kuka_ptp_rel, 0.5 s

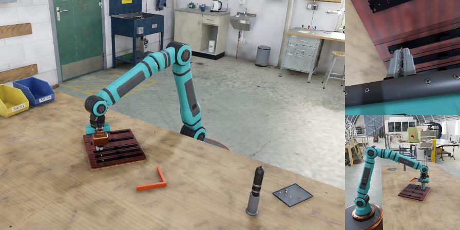R joints 14 13 100 1 66 -66, 750 -166 50, 0 1 -100, -79 62 1, 6. Base. Camera 1671 808 858, -77 -47 -43, -54 84 5

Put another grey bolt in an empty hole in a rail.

PTP_REL {A1 0.02, A2 0.44, A3 -0.10, A4 0.37, A5 0.62, A6 -0.15}
GRIP(5.4)
